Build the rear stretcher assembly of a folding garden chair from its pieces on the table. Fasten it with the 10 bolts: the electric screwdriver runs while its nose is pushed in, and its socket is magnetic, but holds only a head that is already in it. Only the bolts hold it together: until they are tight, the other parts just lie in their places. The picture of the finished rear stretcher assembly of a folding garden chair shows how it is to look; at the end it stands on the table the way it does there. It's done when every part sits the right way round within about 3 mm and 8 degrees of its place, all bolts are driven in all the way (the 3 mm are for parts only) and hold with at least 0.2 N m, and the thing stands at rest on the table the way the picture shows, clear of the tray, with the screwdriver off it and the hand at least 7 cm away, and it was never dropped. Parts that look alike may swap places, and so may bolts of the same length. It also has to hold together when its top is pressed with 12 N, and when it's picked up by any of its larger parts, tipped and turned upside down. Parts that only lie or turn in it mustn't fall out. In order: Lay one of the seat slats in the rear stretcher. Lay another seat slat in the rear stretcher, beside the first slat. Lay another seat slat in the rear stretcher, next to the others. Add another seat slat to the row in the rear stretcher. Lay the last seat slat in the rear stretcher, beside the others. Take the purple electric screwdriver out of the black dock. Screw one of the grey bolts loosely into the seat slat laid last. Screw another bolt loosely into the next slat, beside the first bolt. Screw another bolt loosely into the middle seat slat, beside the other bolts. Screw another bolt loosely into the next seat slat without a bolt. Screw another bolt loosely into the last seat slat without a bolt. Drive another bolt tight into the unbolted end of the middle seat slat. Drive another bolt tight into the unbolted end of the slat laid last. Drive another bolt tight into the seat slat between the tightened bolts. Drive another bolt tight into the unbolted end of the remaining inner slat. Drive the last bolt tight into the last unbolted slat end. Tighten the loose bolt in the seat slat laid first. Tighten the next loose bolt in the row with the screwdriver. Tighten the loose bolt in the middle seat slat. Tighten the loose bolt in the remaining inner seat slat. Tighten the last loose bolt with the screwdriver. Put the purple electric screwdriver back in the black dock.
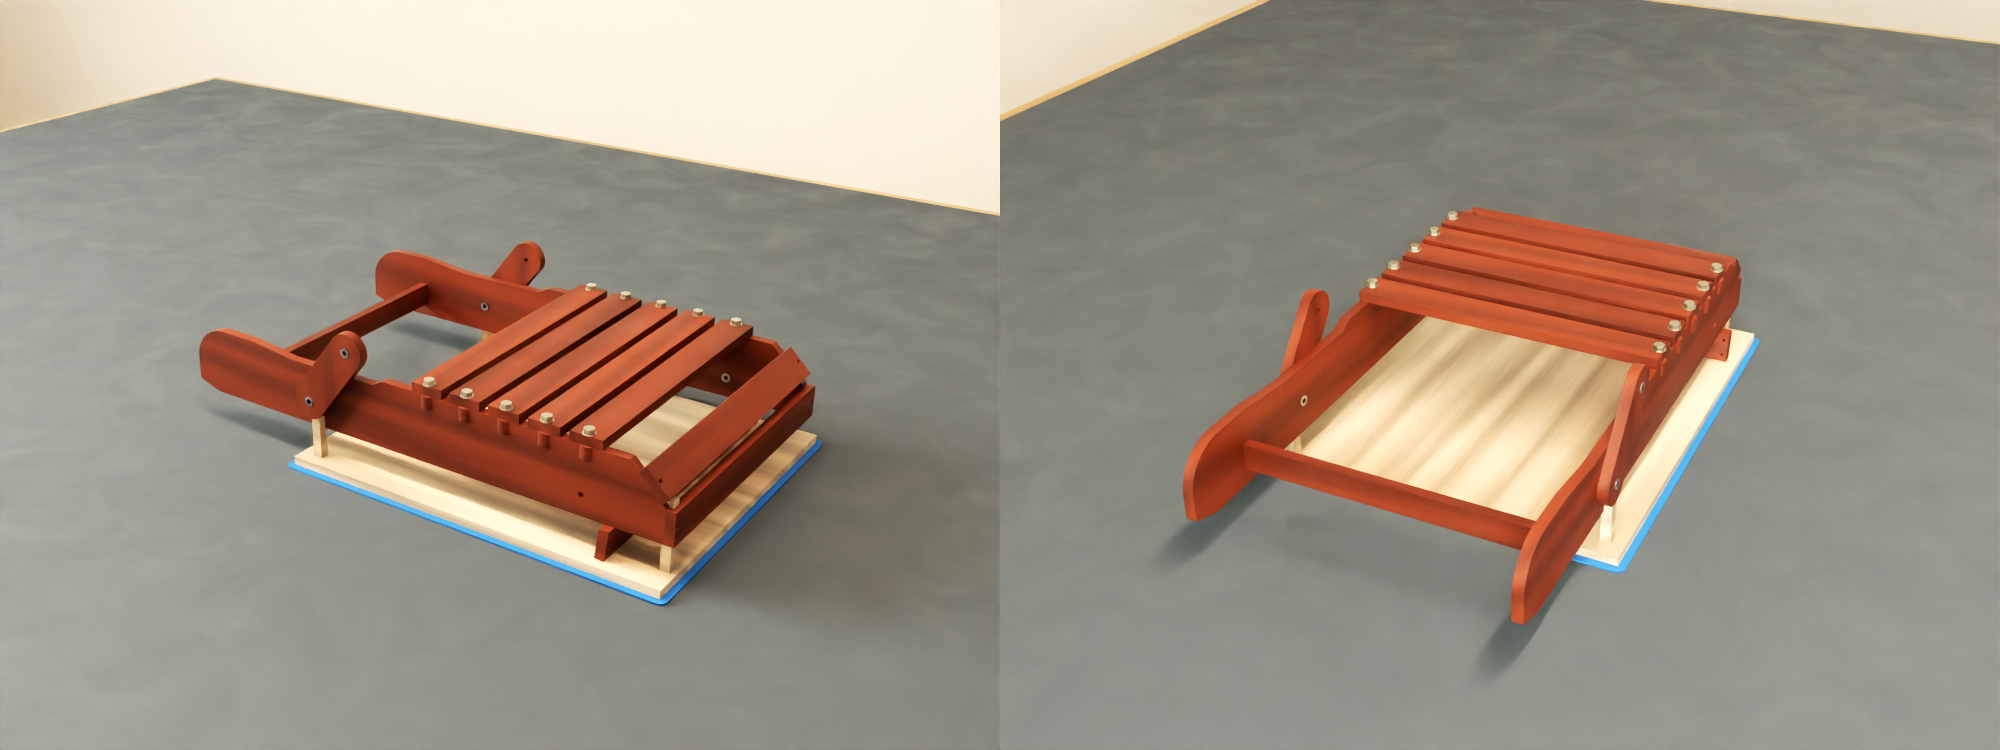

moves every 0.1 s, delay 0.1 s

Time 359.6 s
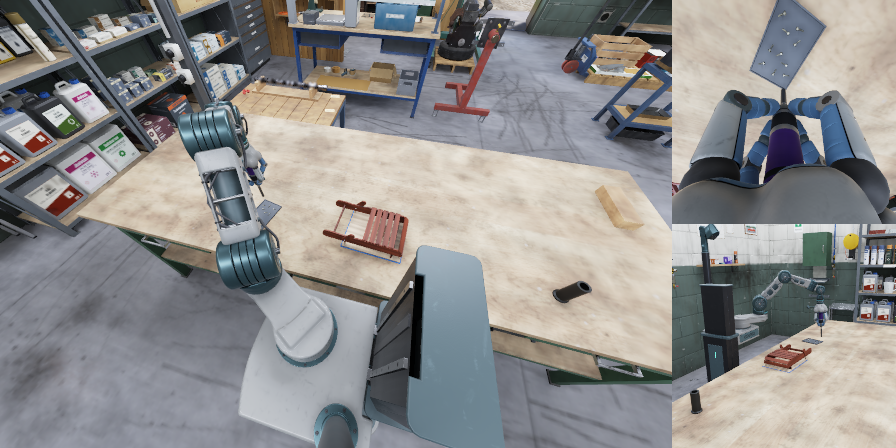C553 R418658420502600505427498568022t500479656i521500656m500520656r480500655e436567352 E425554

Ri462495474r538495472
Ri462495474r538495472
Ri462495474r538495472
Ri462495474r538495472
Ri462495474r538495472
Ri462495474r538495472
Ri462495474r538495472
Ri462495474r538495472
Ri462495474r538495472
Ri462495474r538495472
Ri462495474r538495473
Ri462495474r538495473
Ri462495474r538495473
Ri462495474r538495473
Ri462494474r538495473
Ri462494474r538495473
Ri462494474m501463472r538495473
Ri462494474m501463472r538495473
Ri462494474m501463472r538495473
Ri462494474m501463472r538495473
Ri462494474m501463472r538495473
Ri462494474m501463472r538495473
Ri462494474m501463472r538495473
Ri462494474m501463472r538495473
Ri462494474m501463472r538495473
Ri462494474m501463472r538495473
Ri462494474m501463472r538495473
Ri462494474m501463472r538495473
Ri462494474m501463472r538495473
Ri462494474m501463472r538495473
Ri462494474m501463472r538494473
Ri462494474m501463472r538494473
Ri462494474m501463472r538494473
Ri462494474m501463472r537494473
Ri462494473m501463472r537494472
Ri462494473m501463472r538494472
Ri462494473m501463472r537494472
Ri462494474m501463472r537494473
Ri462494474m501463472r537494473
Ri462494473m501463472r537494472
Ri462494473m501463472r537494472
Ri462494473m501463472r537494472
Ri462494473m501463472r537494472
Ri462494473m501463472r537494473
Ri462494473m501463472r537494473
Ri462494473m501463472r537494473
Ri462494473m501463472r537494473
Ri462494473m501463472r537494473
Ri462494473m501463472r537494473
Ri462494473m501463472r537494473
Ri462494473m501463472r537494473
Ri462494473m501463472r537494473
Ri462494473m501463472r537494473
Ri462494473m501463472r537494473
Ri462494473m501463472r537494473
Ri462494473m501463472r537494473
Ri462494473m501463472r537494473
Ri462494473m501463472r537494473
Ri462494473m501463472r537494473
Ri462494473m501463472r537494473
Ri462494473m501464472r537494473
Ri462494473m501464472r537494473
Ri462494473m501464473r537494473
Ri462494473m501464473r537494473
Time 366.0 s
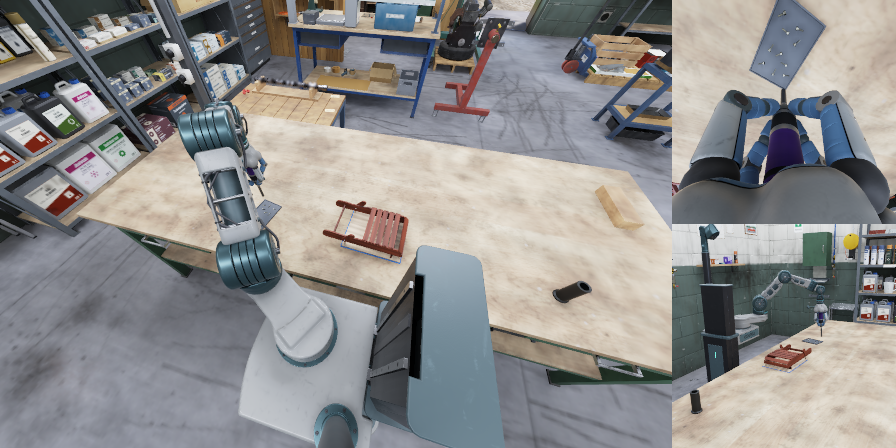C553 R418658420502600505427498568022t500479656i521500656m500520656r480500655e436567352 E425554

Ri462494473m501464473r537494473
Ri462494473m501464473r537494473
Ri462494473m501464473r537494473
Ri461494473m501464473r537494473
Ri461493473m501464473r537494473
Ri461493473m501464473r537494473
Ri461493473m501464473r537494473
Ri461493473m501464473r537494473
Ri461493473m501464473r537494473
Ri461493472m501464473r537494473
Ri461493472m501464473r537494473
Ri461493472m501464473r537494473
Ri461493472m501464473r537494473
Ri461493472m501464473r537494473
Ri461493472m501464473r537494473
Ri461493472m501464473r537494473
Ri461493472m501464473r537494473
Ri461493472m501464473r537493473
Ri461493472m501464473r537493473
Ri461493472m501464473r537493473
Ri461493472m501464473r537493473
Ri461493472m501464473r537493473
Ri461493472m501464473r537493473
Ri461493472m501464473r537493473
Ri461493472m501464473r537493473
Ri461493472m501464473r537493473
Ri461493472m501464473r537493473
Ri461493472m501464474r537493473
Ri461493472m501464474r537493473
Ri461493472m501464474r537493473
Ri461493472m501464474r537493473
R500499500499500501500i461493472m501464474r537493473
R500501502496500502500i461493472m501464474r537493473
R500504503494500502500i461493472m501464474r537493473
R499509500i461493472m501464474r537493473
R498511497498499501500i461493472m501464474r537493473
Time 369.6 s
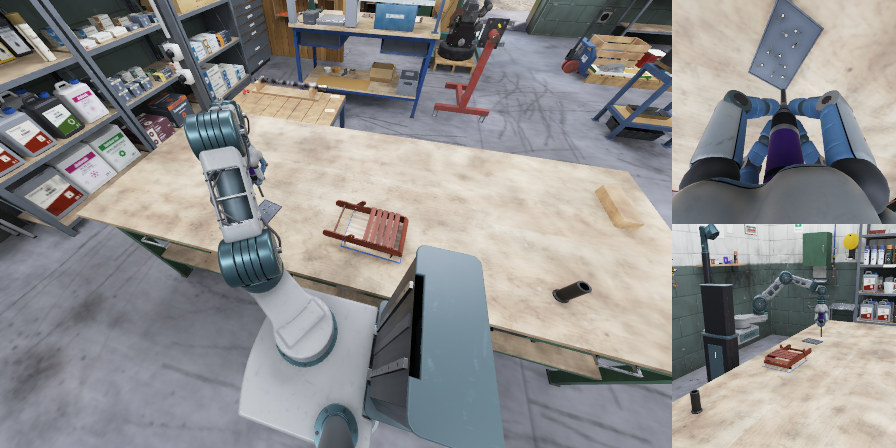C553 R418659421500600500427500569022t500479656i521500656m500520656r480500655e437569355 E425554

R498513495i461493472m501464474r537493473
R500513498500500500500i461493472m501464474r537493473
R500511500i461493472m501465474r537493473
R500506500i461493472m501465474r537493473
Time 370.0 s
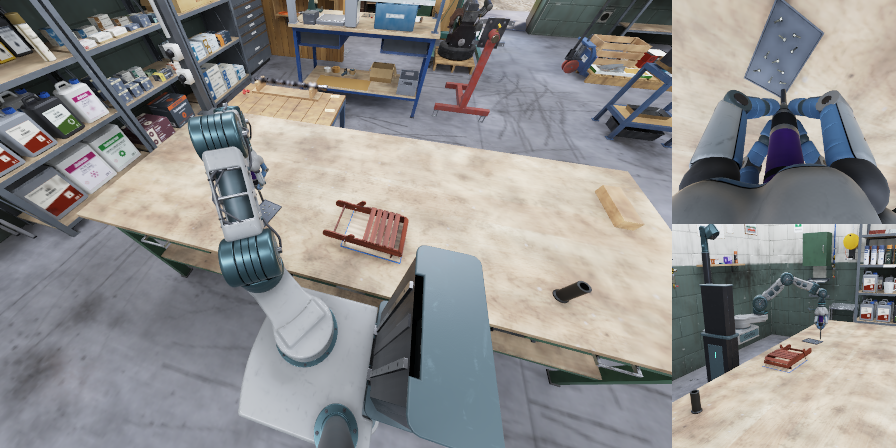C553 R417665420499600499427500568022t500479656i521500656m500520656r480500655e437571357 E425554

R500502500i461493472m501465474r537493473
Ri461493472m502465474r537493473
Ri461493472m502465474r537493473
Ri461493472m502465474r537493473
Ri461493472m502465474r537493473
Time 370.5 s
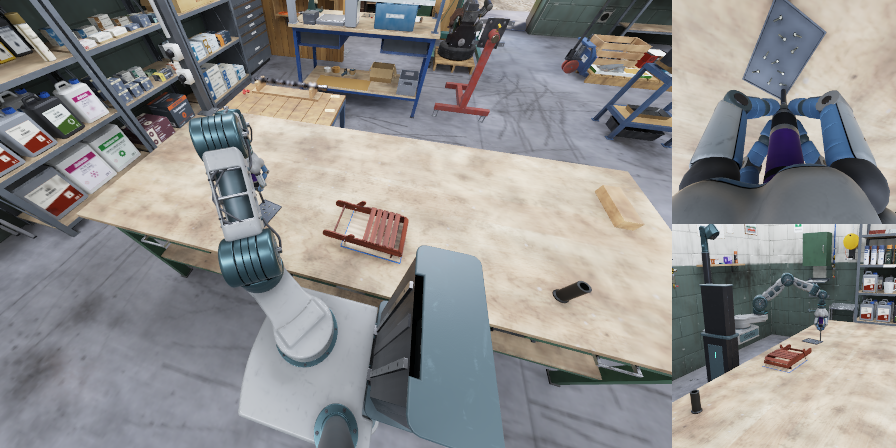C553 R417667420499600499427500568022t500479656i521500656m500520656r480500655e437572358 E425554

Rt500525486i461493472m502465474r537493473
Ri461493472m502465474r537493473
R500500500i461493471m502465474r537493473
R500501500t500526485i461493471m502465474r537493473
R500502500i461493471m502465474r537493473
R501503499i461493471m502465474r537493473
R501503499t500525486i461493471m502465474r537493473
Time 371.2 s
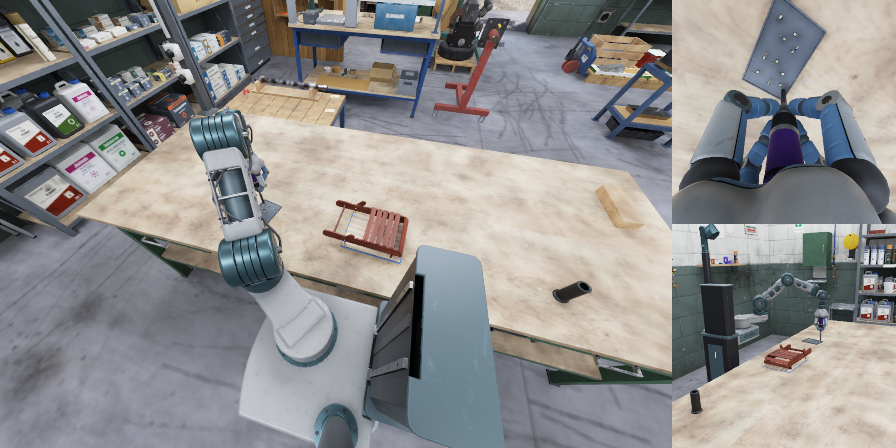C553 R417668420499600499427500568022t500479656i521500656m500520656r480500655e437572358 E425554

Ri461493471m502465474r537493473
Ri461493472m502465475r537493473
Ri461493471m502465474r537493473
Ri461493471m502465474r537493473
Ri461493471m502465474r537493473
Ri461493471m502465474r537493473
Ri461493471m502465474r537493473
R500498500i461493471m502465474r537493473
R499497500i461493471m502465474r537493473
R499494501i461493471m502465474r537493473
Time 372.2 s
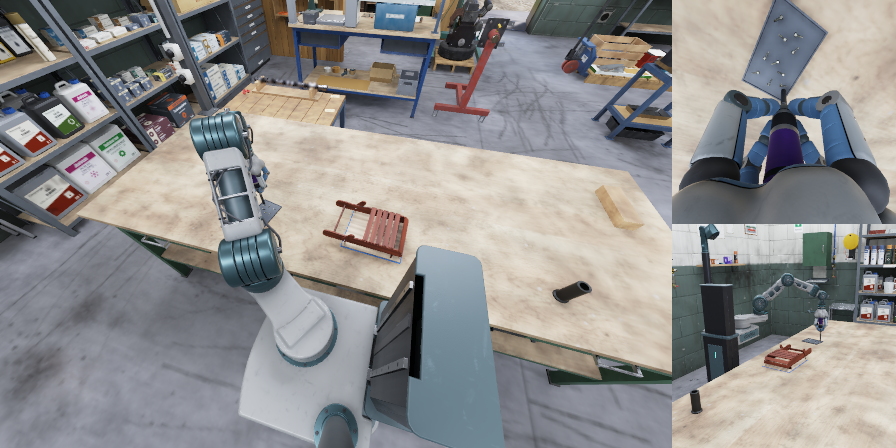C553 R417668420499600499427500568022t500479656i521500656m500520656r480500655e437572358 E425554

R500492501i461493471m502465474r537493473
R501490499i461493471m502465474r537493473
R501490497i461493471m502465474r537493473
R501493497i461493471m502465474r537493473
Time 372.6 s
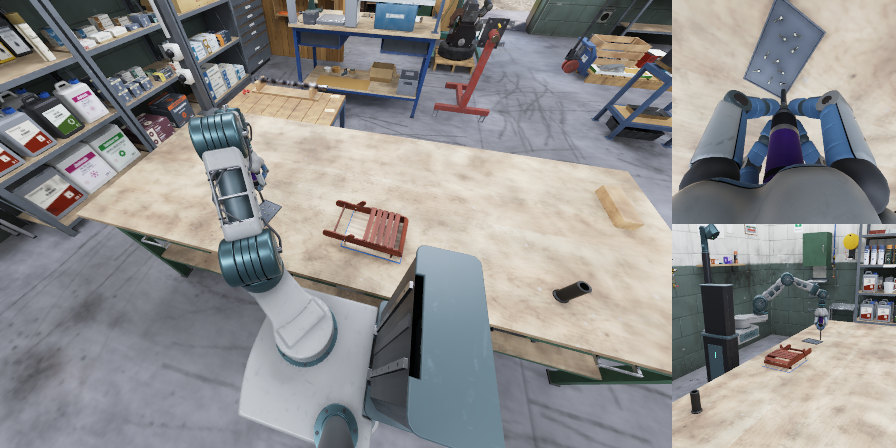C553 R417665420499600499427500568022t500479656i521500656m500520656r480500655e437571357 E425554

R501499498i461493471m502465474r537493473
R501502498i461493471m502465475r537493473
Ri461493471m502465475r537493473
Ri461492471m502465475r537493473
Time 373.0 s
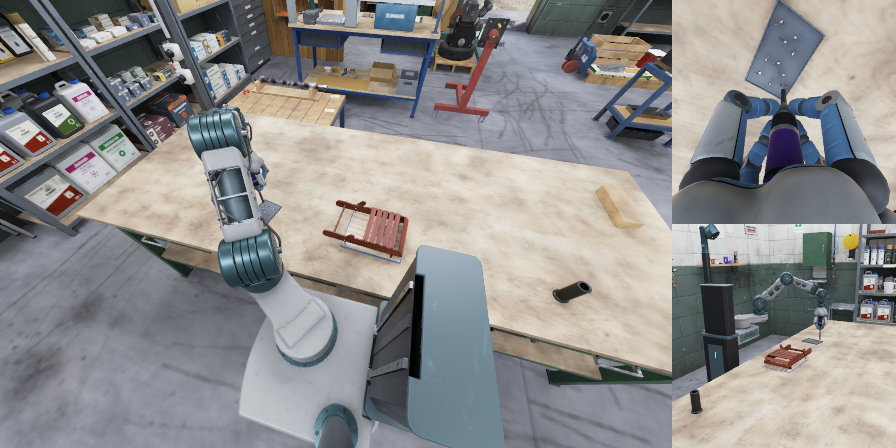C553 R418665419499600499427500568022t500479656i521500656m500520656r480500655e437570356 E425554

Ri461492471m502465475r537493473
Ri461492471m502465475r537493473
Ri461492471m502465475r537493473
Ri461492471m502465475r537493473
Ri461492471m502465475r537492473
Ri461492471m502465475r537492473
Ri461492471m502465475r537492473
Ri461492471m502465475r537492473
Ri461492471m502465475r537492473
Ri461492471m502465475r537492473
Ri460492471m502465475r537492473
Ri460492471m502465475r537492473
Ri460492471m502465475r537492473
Ri460492471m502465475r537492473
Ri460492471m502465475r537492473
Ri460492471m502466475r537492473
Ri460492471m502466475r537492473
Ri460492471m502466475r537492473
Ri460492471m502466475r537492473
Ri460492471m502466475r537492473
Ri460492471m502466475r537492473
Ri460492471m502466475r537492473
Ri460492471m502466475r537492473
Ri460492471m502466475r537492473
Ri460492471m502466475r537492473
Ri460492471m502466476r537492473
Ri460492471m502466476r537492473
Ri460492471m502466476r537492473
Ri460492471m502466476r537492473
Ri460492471m502466476r537492473
Ri460492471m502466476r537492473
Ri460492471m502466476r537492473
Ri460492471m502466476r537492473
Ri460492471m502466476r537492473
Ri460492471m502466476r537492473
Ri460492471m502466476r537492473
Ri460492471m502466476r537492473
Ri460492471m502466476r537492473
Ri460492470m502466476r537492473
Ri460492470m502466476r537492473
Ri460492470m502466476r537492473
Ri460492470m502466476r537492473
Ri460492470m502466476r537492473
Ri460492470m502466476r537492473
Ri460492470m502466476r537492473
Ri460492470m502466476r537492473
Ri460492470m502466476r537492473
Ri460492470m502466476r537492473
Ri460492470m502466476r537492473
Ri460492470m502466476r537492473
Ri460492470m502466476r537492473
Ri460492470m502466476r537492473
Ri460492470m502466476r537492473
Ri460492470m502466476r537492473
Ri460492470m502466476r537492473
Ri460492470m502466476r537492473
Ri460492470m502466476r537492473
Ri460492470m502466476r537492473
Ri460492470m502466476r537492473
Ri460492470m502466476r537492473
Ri460492470m502466476r537492473
Ri460492470m502466476r537492473
Ri460492470m502466476r537492473
Ri460492470m502466476r537492473
R502500498i460492470m502466476r537492473
R503501496i460492470m502466476r537492473
R503502494i460492470m502467476r537492473
R501502495i460492470m502467476r537492473
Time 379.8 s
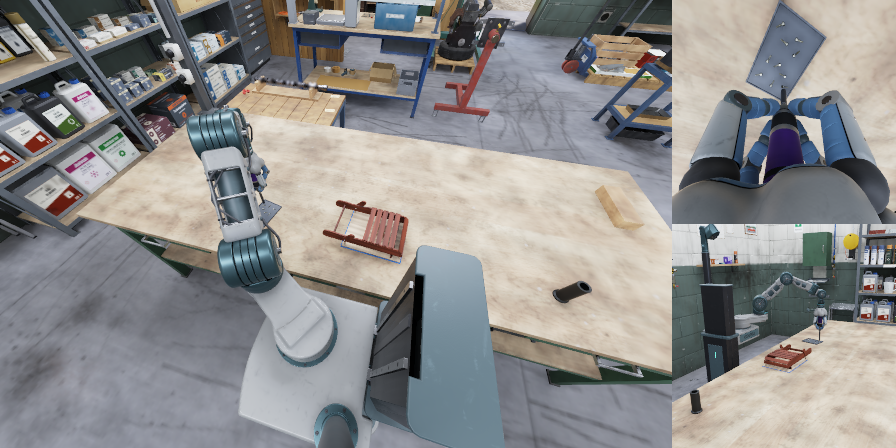C553 R419665418499600499427500568022t500479656i521500656m500520656r480500655e437570356 E425554

R500502497i460492470m502467476r537492473
R500502499i460492470m502467476r537492473
R501503499i460492470m502467477r537491473
R500502499500502500500i460492470m502467477r537491473
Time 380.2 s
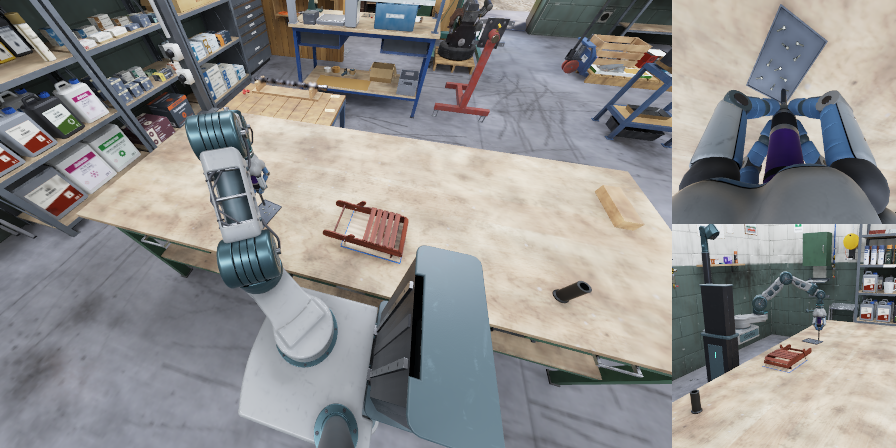C553 R419666417499600499427500568022t500479656i521500656m500520656r480500655e437569355 E425554

R499500500500509500500i460492470m502467477r537491473
R499500501500516500500i460492470m502467477r537491473
R499500501500523500500i460492470m502467477r537491473
R499500501500526500500i460492470m502467477r537491473
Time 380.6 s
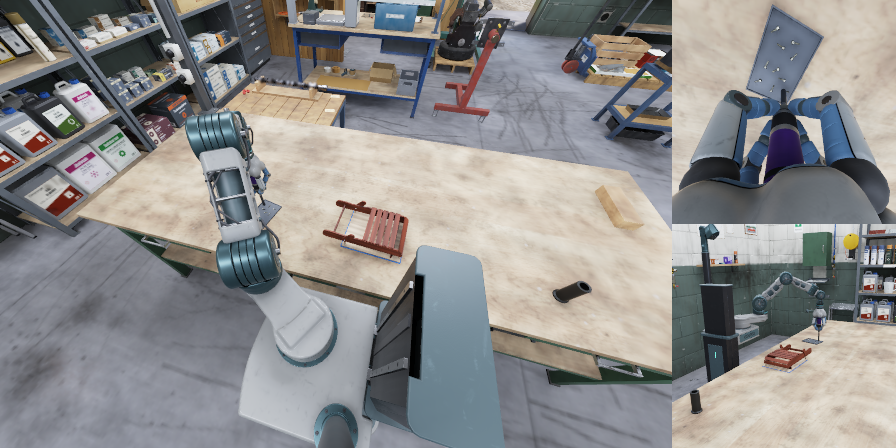C553 R419667417499600499436500577022t500479656i521500656m500520656r480500655e437570355 E425554

R498500501500523500500i460492470m502467477r537491473
R498500501500517500500i460492470m502467477r537491473
R499499500501509500500i460492470m502467477r537491473
R500498499i460492470m502467477r537491473
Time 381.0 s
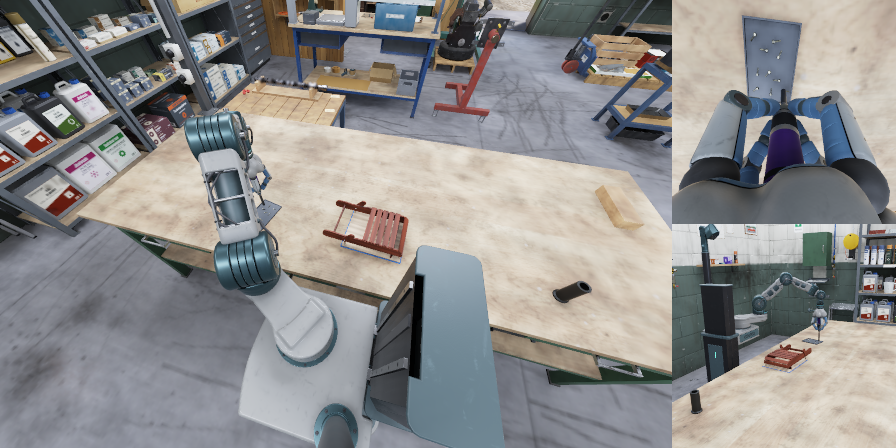C553 R418667417499600499464501593022t500479656i521500656m500520656r480500655e436571355 E425554

R501497499i460491470m502467477r537491473
R502496500i460491470m502467477r537491473
R504496499i460491470m502467477r537491473
R506498498i460491470m502467477r537491473
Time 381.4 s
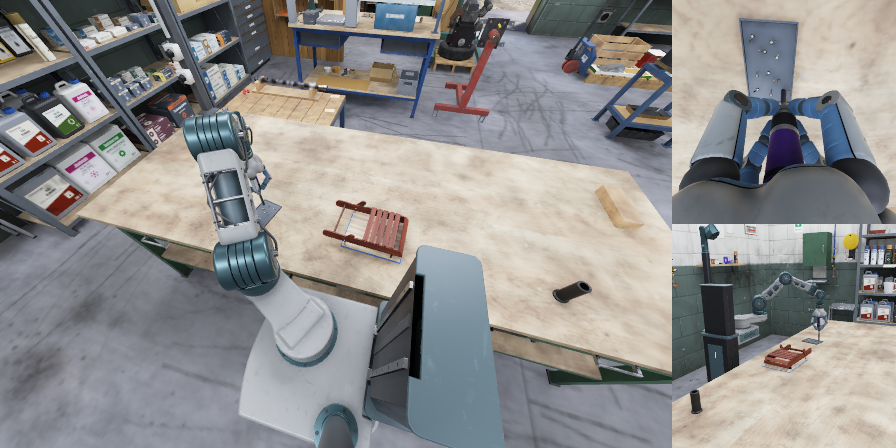C553 R418666417499600500467500594022t500479656i521500656m500520656r480500655e436570354 E425554

R507499497i460491470m502467477r537491473
R506499497i460491470m502467477r537491473
Ri460491470m502467477r537491473
Ri460491469m502467477r537491473
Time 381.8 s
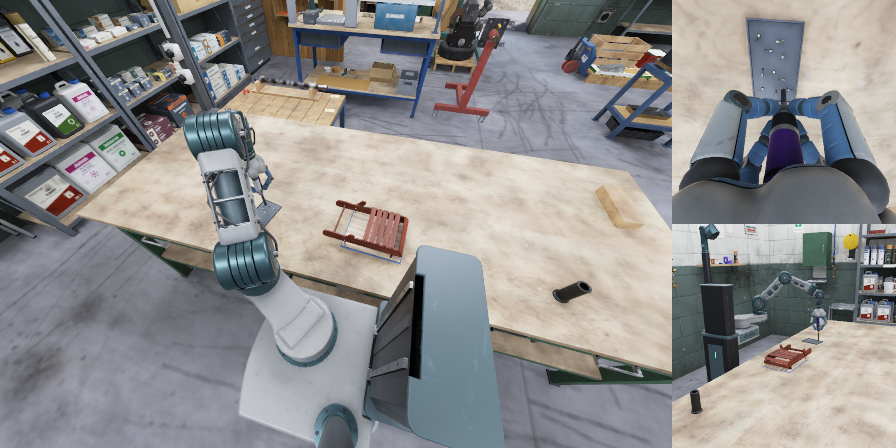C553 R421666416499600500466500594022t500479656i521500656m500520656r480500655e437568353 E425554

Ri460491469m502467477r537491473
Ri460491469m502467477r537491473
Ri460491470m502467477r537491473
Ri460491470m502467477r537491473
Ri460491470m502467477r537491473
Ri460491469m502467477r537491473
Ri460491469m502467477r537491473
Ri460491469m502467477r537491473
Ri460491469m502467477r537491473
Ri460491469m502467477r537491473
Ri460491469m502467477r537491473
Ri460491469m502467477r537491473
Ri460491469m502467477r537491473
Ri460491469m502467477r537491473
Ri460491469m502467477r537491473
Ri460491470m502467478r537491473
Ri460491470m502467478r537491473
Ri460491469m502467477r537491473
Ri460491469m502467477r537491473
Ri460491470m502467478r537491473
Ri460491470m502467478r537491473
Ri460491470m502467478r537491473
Ri460491470m502467478r537491473
Ri460491470m502467478r537491473
Ri460491470m502467478r537491473
Ri460491470m502467478r537491473
Ri460491470m502467478r537491473
Ri460491470m502467478r537491473
Ri460491470m502467478r537491473
Ri460491470m502467478r537491473
Ri460491470m502467478r537491473
Ri460491470m502467478r537491473
Ri460491470m503467478r537491473
R498499499i460491470m503468478r537491473
R497500499499500500500i459491470m503468478r537491473
R498501500i459491470m503468478r537491473
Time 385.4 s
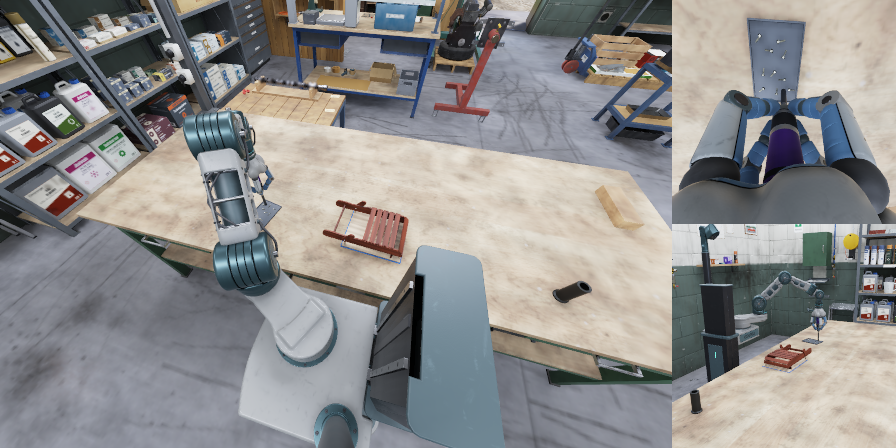C553 R421666416499600500466500594022t500479656i521500656m500520656r480500655e437568353 E425554

R500502500i460491470m503468478r537491473
Ri460491470m503468478r537491473
R500500500t501524487i460491470m503468478r537491473
R498500502i459491469m503468478r537491473
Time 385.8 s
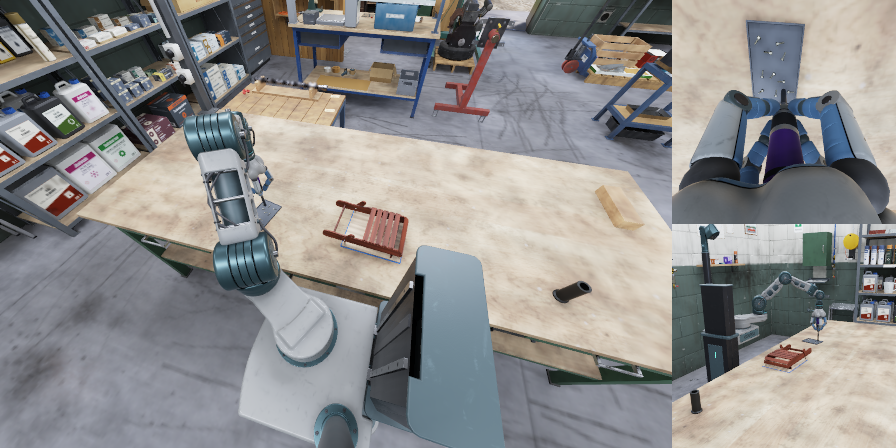C553 R420667416499600499466501594022t500479656i521500656m500520656r480500655e437569354 E425554

R497499503t501525486i459491469m503468478r537491473
R496499503i460491470m503468478r537491473
R497498502i460491470m503468478r537491473
R498497502t501524487i460491470m503468478r537491473
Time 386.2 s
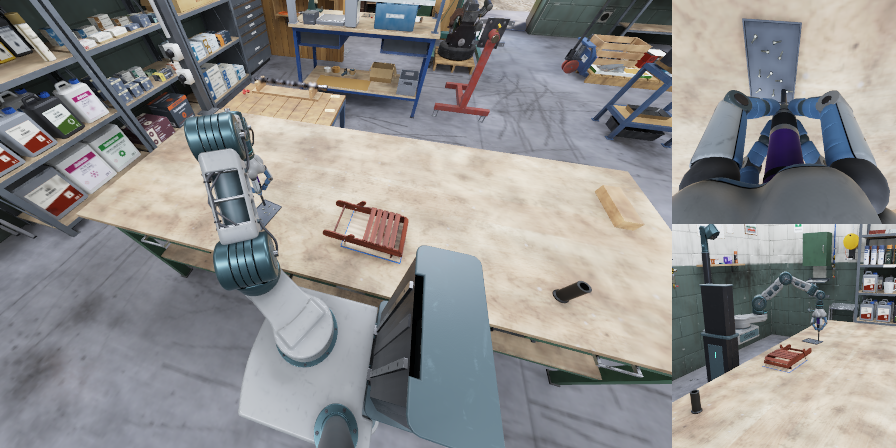C553 R419667417499600499466501594022t500479656i521500656m500520656r480500655e437570355 E425554

R498496502i459491469m503468478r537491473
R498496501i459491469m503468478r537491473
R497497501i459491469m503468478r537491473
R497497501i460491469m503468478r537491473
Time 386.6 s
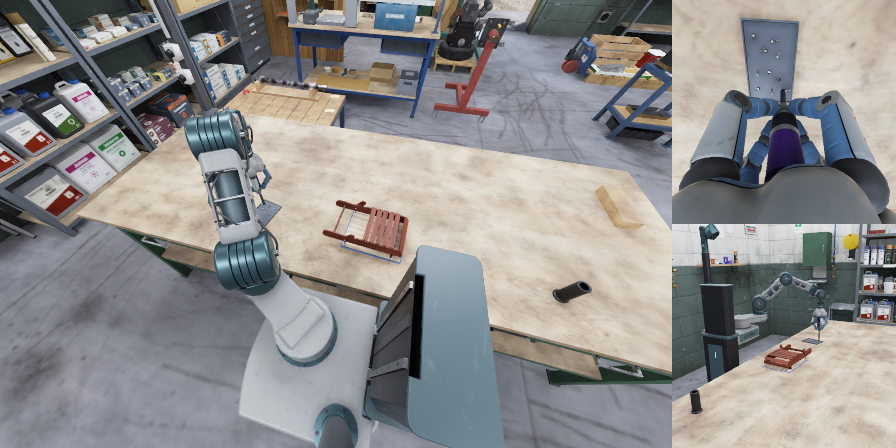C553 R418666417499600499466501594022t500479656i521500656m500520656r480500655e436570355 E425554

R497497501i460491470m503468478r536491473
R497498502i459491469m503468478r536491473
R497498502i459491469m503468478r536491473
R497499502i459491469m503468478r536491473
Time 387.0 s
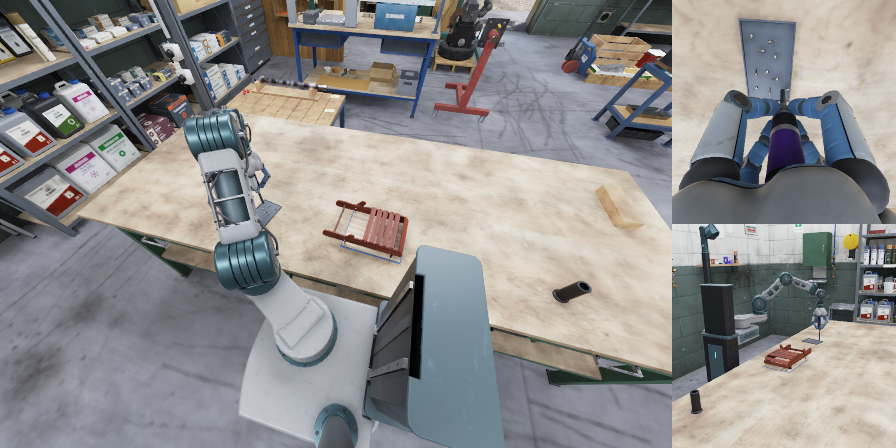C553 R417665418499600499466501594022t500479656i521500656m500520656r480500655e436571355 E425554

R497499502i460491469m503468478r536491473
R497500502i460491469m503468478r536491473
R498500501i460491469m503468478r536491473
Ri459491469m503468478r536491473
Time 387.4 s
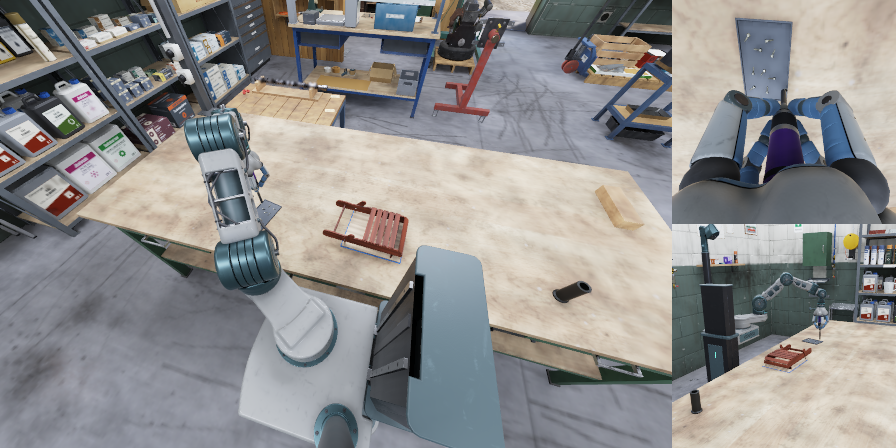C553 R416665419499600499466501594022t500479656i521500656m500520656r480500655e435571356 E425554

Ri459491469m503468478r536491473
R500498500i460491469m503468478r536491473
R500496500i460491469m503468478r536491473
R500496501t501525486i460491469m503468478r536491473
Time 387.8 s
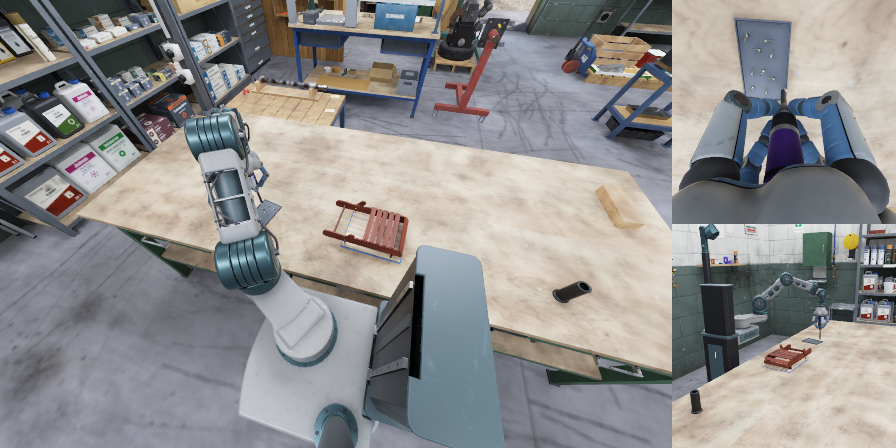C553 R416664419499600499466501594022t500479656i521500656m500520656r480500655e435571356 E425554

R500496502t501525486i459491469m503468478r536491473
R499497504i459491469m503468478r536491473
R499497506t501524487i460491469m503468478r536491473
R500497506t501524487i460491469m503468478r536491473
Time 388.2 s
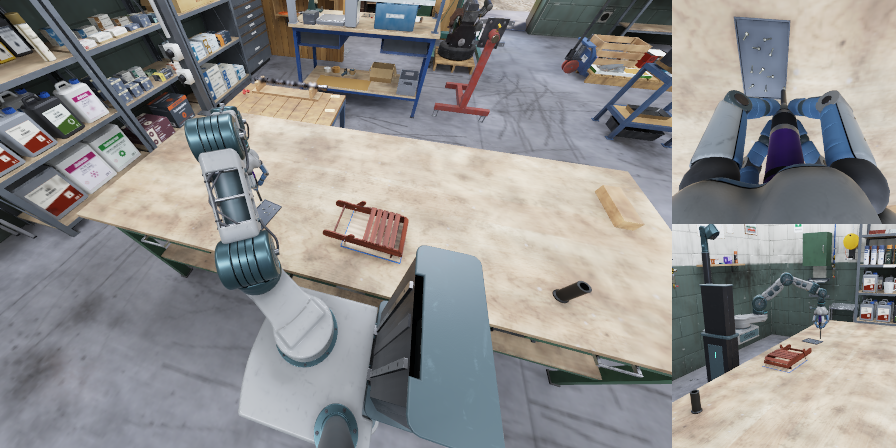C553 R415663420499600499466501594022t500479656i521500656m500520656r480500655e436571356 E425554

R500497504t501524487i460491469m503468478r536491473
Ri459491469m503468478r536491473
Rt501525486i459491469m503468478r536491473
Ri460491469m503468478r536491473
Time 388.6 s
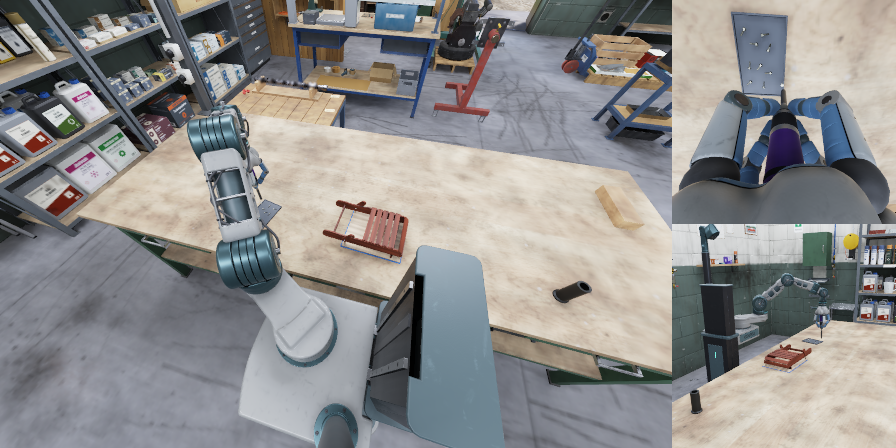C553 R415663422499600499466501594022t500479656i521500656m500520656r480500655e436572357 E425554

Rt501524486i460491469m503468478r536491473
Rt501524487i460491469m503468478r536491473
Rt501524487i459491469m503468478r536491473
Rt501524486i459491469m503468478r536490473
Ri460491469m503468478r536490473
Ri460491469m503468478r536490473
Ri460491469m503468478r536490473
Rt501524486i459491469m503468478r536490473
Rt501524486i459491469m503468478r536490473
Ri460491469m503468478r536490473
Ri460491469m503468478r536490473
Ri460491469m503468478r536490473
Ri459491469m503468478r536490473
Ri459491469m503468479r536490474
Ri459491469m503468478r536490473
Ri460491469m503468478r536490473
Ri460491469m503468478r536490473
Ri460491469m503468478r536490473
Ri459491469m503468479r536490474
Ri459491469m503468479r536490474
Ri459491469m503468478r536490473
Ri460491469m503468478r536490473
Ri460491469m503469478r536490473
Ri459491469m503469479r536490474
Ri459491469m503469479r536490474
Ri459491469m503469479r536490473
Ri460490469m503469479r536490473
Ri460490469m503469479r536490473
Ri459490469m503469479r536490473
Ri459491469m503469479r536490473
Ri459490469m503469479r536490473
Ri460490469m503469479r536490473
Ri460490469m503469479r536490473
Ri459490469m503469479r536490473
Ri459490468m503469479r536490473
Ri459490469m503469479r536490473
Ri460490469m503469479r536490473
Ri460490469m503469479r536490473
Ri459490469m503469479r536490473
Ri459490468m503469479r536490473
Ri459490469m503469479r536490473
Ri460490469m503469479r536490473
Ri460490469m503469479r536490473
Ri459490469m503469480r536490474
R500500500i459490468m503469479r536490473
R500502497i459490468m503469479r536490473
R500503495i460490469m503469479r536490473
R499501494t501524486i460490469m503469479r536490473
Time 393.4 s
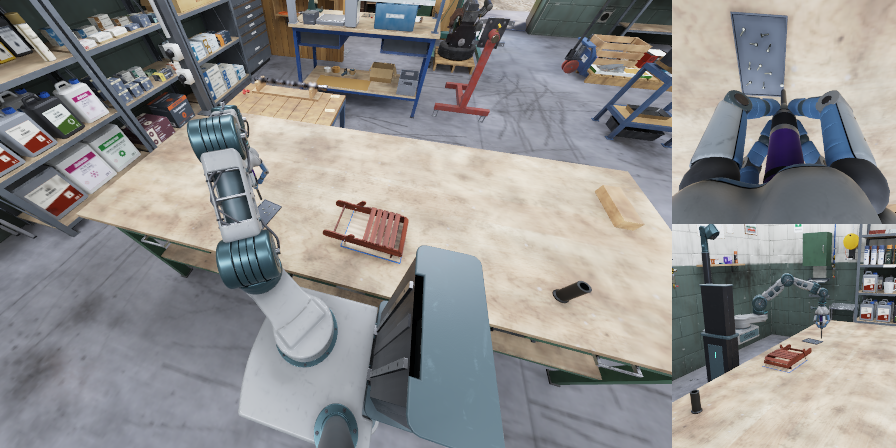C553 R415663421499600499466501594022t500479656i521500656m500520656r480500655e436572357 E425554

R499500495500500501500i460490469m503469479r536490473
R499500496t501524486i459490468m503469479r536490473
Rt501524486i459490468m503469479r536490473
Ri459490469m503469480r536490474
